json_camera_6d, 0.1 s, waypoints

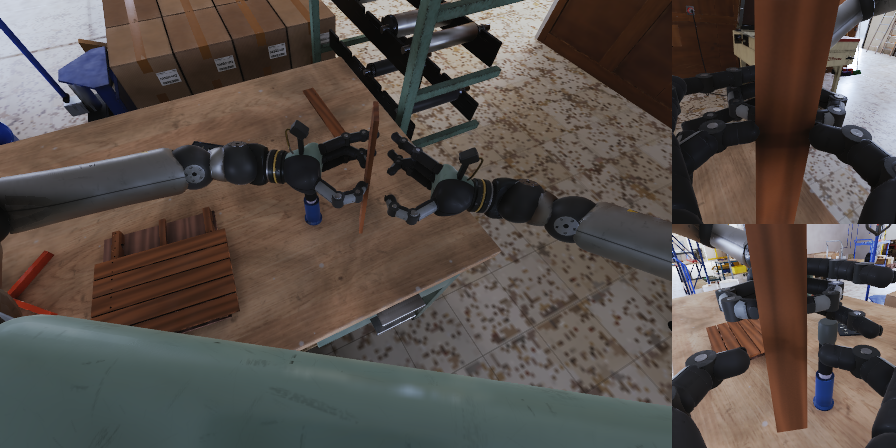R 92 -72 540, -99 -14 8, 16 -85 51, 48, tips 0 -34 129, 23 99 132, 0 32 131, -23 99 132. L 56 -87 528, 99 10 -6, -12 85 -52, 34, tips 0 27 129, 23 -78 145, 0 -25 130, -23 -78 145. Base. Camera 696, 0 -52 -86
{"right": {"position": [0.092, -0.072, 0.540], "rotation": [0.005, -0.515, -0.857, 0.157, -0.846, 0.509], "gripper": 0.048, "thumb": [0.000, -0.034, 0.129], "index": [0.023, 0.099, 0.132], "middle": [0.000, 0.032, 0.131], "ring": [-0.023, 0.099, 0.132]}, "left": {"position": [0.056, -0.087, 0.528], "rotation": [0.003, -0.522, -0.853, -0.115, 0.847, -0.519], "gripper": 0.034, "thumb": [0.000, 0.027, 0.129], "index": [0.023, -0.078, 0.145], "middle": [0.000, -0.025, 0.130], "ring": [-0.023, -0.078, 0.145]}, "base": [0.000, 0.000, 0.000]}

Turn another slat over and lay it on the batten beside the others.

{"right": {"position": [0.092, -0.072, 0.540], "rotation": [0.005, -0.508, -0.861, 0.158, -0.850, 0.502], "gripper": 0.049, "thumb": [0.000, -0.034, 0.129], "index": [0.023, 0.103, 0.129], "middle": [0.000, 0.033, 0.131], "ring": [-0.023, 0.103, 0.128]}, "left": {"position": [0.057, -0.086, 0.527], "rotation": [0.005, -0.522, -0.853, -0.115, 0.847, -0.520], "gripper": 0.019, "thumb": [0.000, 0.010, 0.120], "index": [0.023, -0.078, 0.144], "middle": [0.000, -0.002, 0.119], "ring": [-0.023, -0.078, 0.145]}, "base": [-0.018, 0.021, 0.070]}
